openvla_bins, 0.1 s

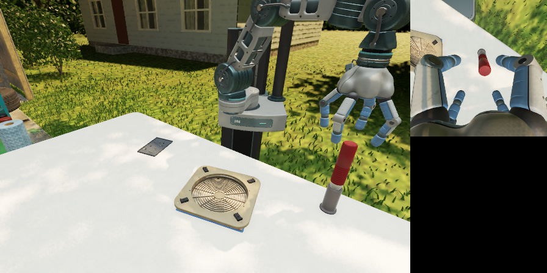R 367 -16 557, 0 88 47, 57 38 -72, 104, tips 0 -62 157, 61 0 157, 0 61 157, -61 0 157. Base. Camera 523, 0 -88 -47

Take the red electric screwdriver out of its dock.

128 128 128 128 128 128 168 128 128 128 128 128 128 128 128 128 128 128 128 128 128 128
